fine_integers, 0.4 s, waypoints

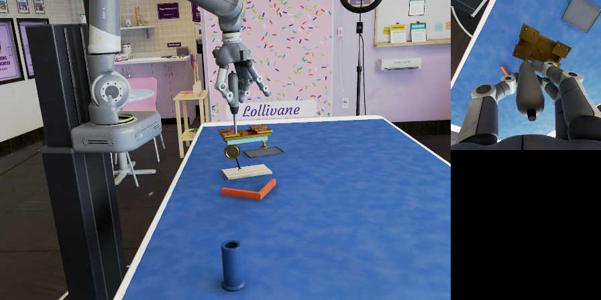R 454 98 283, 1 4 -100, 66 75 4, 17, tips 0 -20 176, 30 18 177, 0 21 177, -30 108 170. Base. Camera 780 -1210 504, -26 92 -28, 96 26 -6
45409,9784,28294,-11079,-29339,-625,1702,0,-1976,17553,3034,1816,17748,0,2055,17696,-3034,10786,17042,0,0,0

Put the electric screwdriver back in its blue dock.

45333,9723,28293,-11091,-29349,-582,201,0,202,16655,3034,101,17133,0,134,16993,-3034,10801,17036,0,10,0
